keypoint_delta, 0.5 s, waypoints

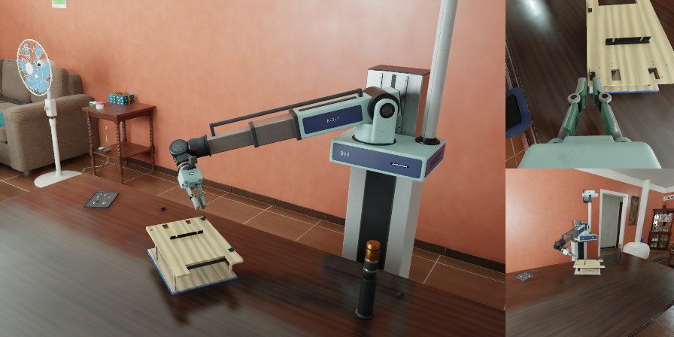R -161 673 1470, 38 57 -73, -89 1 -45, 10. Base. Camera 792, 1 35 94, 100 -3 0

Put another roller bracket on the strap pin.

R525488492505496500514496503
